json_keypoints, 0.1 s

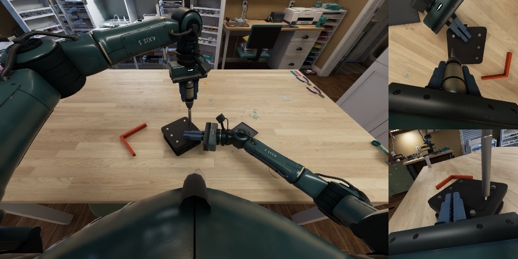R 465 30 840, 18 98 -11, 98 -18 0, 4. L 524 19 983, 0 0 -100, -34 94 0, 33. Base. Head 0 48. Camera 107 0 1269, 67 0 -74, 0 -100 0
{"right": {"points": [443.4, -87.2, 853.6, 452.9, 32.2, 839.8, 476.2, 28.0, 839.9]}, "left": {"points": [523.6, 19.4, 1103.2, 514.7, 44.1, 983.1, 532.8, -5.4, 983.2]}, "base": [0.0, 0.0, 0.000], "head": [0.002, 0.839]}

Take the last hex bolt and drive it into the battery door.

{"right": {"points": [442.9, -87.8, 849.3, 450.7, 31.7, 834.1, 477.2, 26.9, 834.1]}, "left": {"points": [524.2, 19.6, 1103.7, 520.7, 28.9, 983.7, 527.5, 10.1, 983.7]}, "base": [-0.1, 0.0, 0.000], "head": [0.003, 0.839]}
